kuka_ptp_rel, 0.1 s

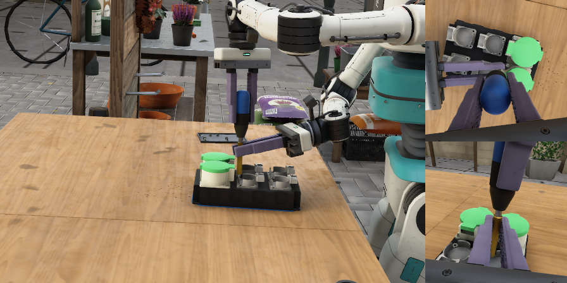R joints 29 5 -89 94 -48 -68 -90, 451 141 873, 91 35 -22, 34 -94 -8, 12. L joints 85 28 -85 95 86 -101 5, 450 134 954, -6 13 -99, 88 47 1, 36. Torso joints 398. Base. Camera 337 1789 1363, 10 -96 -27, -99 -12 6

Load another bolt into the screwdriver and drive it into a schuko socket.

R: PTP_REL {A1 0.90, A2 1.84, A3 -0.37, A4 1.38, A5 0.83, A6 2.49, A7 -0.01}
R: GRIP(0.3)
L: PTP_REL {A1 -0.09, A2 0.03, A3 0.17, A4 -0.36, A5 0.29, A6 0.05, A7 -0.49}
L: GRIP(26.3)
